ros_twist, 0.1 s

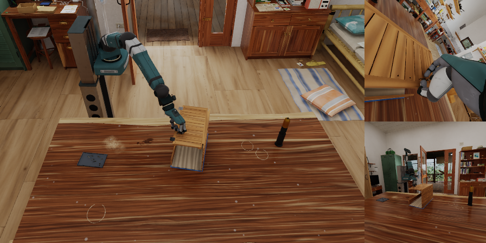R 516 -624 204, -4 -20 -98, 73 -68 11, 4, tips 18 33 106, 18 61 108, 6 43 74. Base. Camera 535 -1672 1282, 0 73 -69, 100 0 1

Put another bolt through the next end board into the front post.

twist: {linear: {x: 0.004, y: -0.003, z: -0.004}, angular: {x: 0.00, y: 0.00, z: 0.00}}
gripper: {position: 0.004}
thumb: {thumb_x: 0.000, thumb_y: 0.000, thumb_z: 0.000}
index: {index_x: 0.000, index_y: 0.000, index_z: 0.000}
middle: {middle_x: 0.000, middle_y: 0.000, middle_z: 0.000}
cmd_vel: {linear: {x: 0.000, y: 0.000}, angular: {z: 0.00}}
